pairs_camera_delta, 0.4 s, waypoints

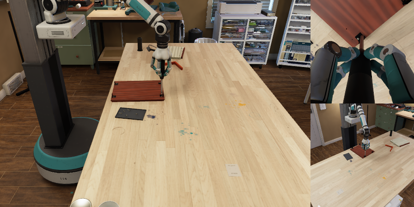R 38 -174 1438, -1 86 50, 100 4 -5, 25, tips 0 -20 145, 17 -5 146, 10 16 146, -13 18 146, -22 -6 146. Base. Camera 1505, 0 -86 -52

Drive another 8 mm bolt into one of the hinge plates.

position x=+0 y=+4 z=+2 grip=-15 thumb thumb_x=-3 thumb_y=+23 thumb_z=-14 index index_x=-29 index_y=+8 index_z=-21 middle middle_x=-21 middle_y=-25 middle_z=-23 ring ring_x=+19 ring_y=-34 ring_z=-29 little little_x=+36 little_y=+17 little_z=-29 | base forward=+0 left=+0 turn_left=+0.0
